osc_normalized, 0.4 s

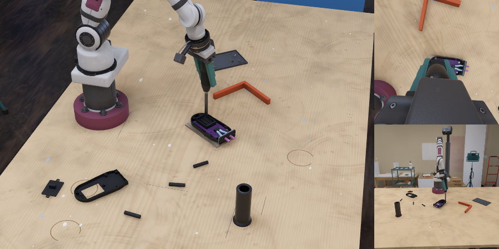R 330 47 154, 13 23 -96, 85 -53 -1, 32. Camera 686 -1460 1160, -21 77 -60, 96 26 -1

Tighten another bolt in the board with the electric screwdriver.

[0.000, 0.000, 0.000, 0.000, 0.000, 0.000, 0.99]
